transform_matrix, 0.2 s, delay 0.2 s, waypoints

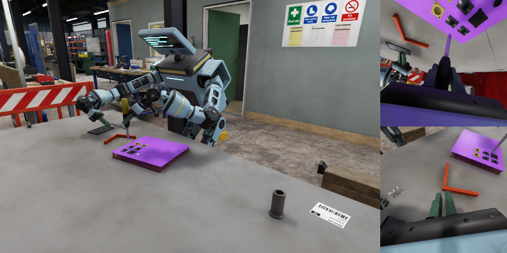R 599 -150 74, -40 68 -62, 66 68 32, 9. L 636 159 177, 45 -56 -70, 78 62 0, 30. Base. Camera 1184 1174 523, -66 -68 -32, -71 70 0
right matrix: -0.633 0.663 -0.399 0.599 0.282 0.678 0.679 -0.150 0.721 0.317 -0.616 0.074; gripper: 0.009
left matrix: -0.436 0.782 0.446 0.636 0.546 0.623 -0.560 0.159 -0.716 0.000 -0.698 0.177; gripper: 0.030
base: 0.000 0.000 0.000

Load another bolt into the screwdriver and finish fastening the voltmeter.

right matrix: -0.894 0.252 -0.371 0.592 0.093 0.914 0.394 -0.200 0.439 0.318 -0.840 0.064; gripper: 0.010
left matrix: -0.505 0.693 0.514 0.646 0.483 0.721 -0.497 0.227 -0.715 -0.002 -0.699 0.162; gripper: 0.000
